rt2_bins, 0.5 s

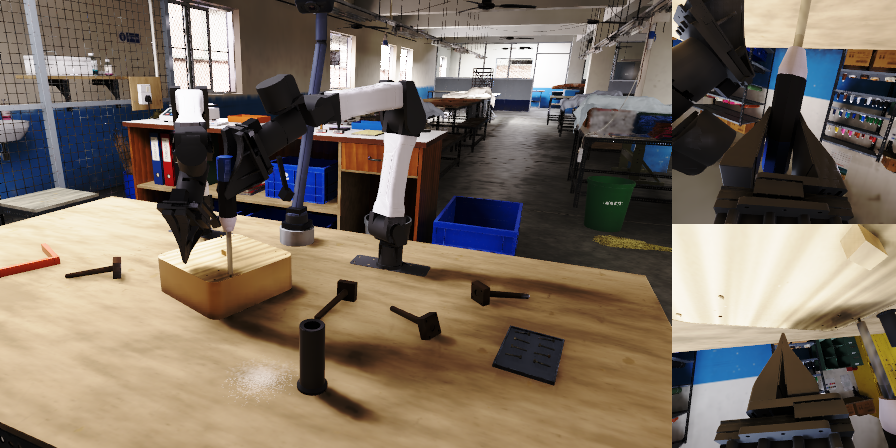R 441 -23 862, 60 18 -78, -29 96 0, 0. L 439 87 1013, 78 -46 -43, 50 87 -2, 34. Camera 1135 604 1220, -88 -37 -30, -39 92 2

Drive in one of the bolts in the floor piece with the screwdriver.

0 128 128 128 128 128 128 255 127 128 128 128 127 130 175
